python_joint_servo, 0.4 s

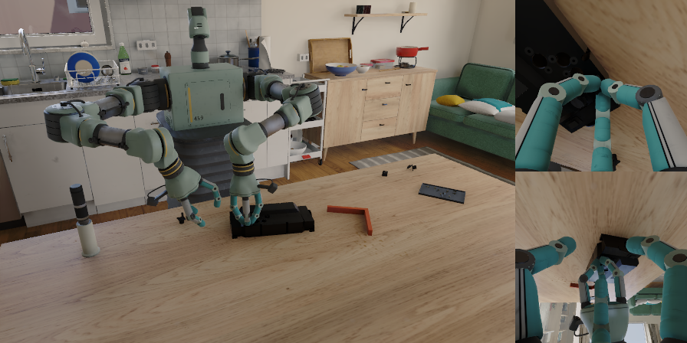R joints 93 45 -97 95 -91 77 53, 523 -159 114, -1 45 -89, -87 44 23, 64, tips 0 -40 147, 35 20 147, -35 20 147. L joints 94 5 -106 84 -116 89 31, 524 -30 53, 10 2 -100, 93 -37 8, 3, tips 0 7 145, 10 -3 145, -11 -3 146. Torso joints 278. Base. Camera 1381 -378 625, -83 37 -41, 41 91 -1
right.servo_j([1.618, 0.794, -1.693, 1.665, -1.596, 1.337, 0.928])
right.gripper.move(0.064)
right.move_thumb(0.000, -0.040, 0.147)
right.move_index(0.035, 0.020, 0.147)
right.move_middle(-0.035, 0.020, 0.147)
left.servo_j([1.642, 0.093, -1.853, 1.459, -2.030, 1.549, 0.536])
left.gripper.move(0.003)
left.move_thumb(0.000, 0.007, 0.145)
left.move_index(0.010, -0.003, 0.145)
left.move_middle(-0.011, -0.003, 0.146)
torso.move(0.278)
base.move(0.000, 0.000, 0.000)

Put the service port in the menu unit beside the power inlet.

left.servo_j([1.642, 0.092, -1.853, 1.456, -2.028, 1.548, 0.533])
left.gripper.move(0.007)
left.move_thumb(0.000, 0.010, 0.145)
left.move_index(0.012, -0.004, 0.145)
left.move_middle(-0.014, -0.004, 0.146)
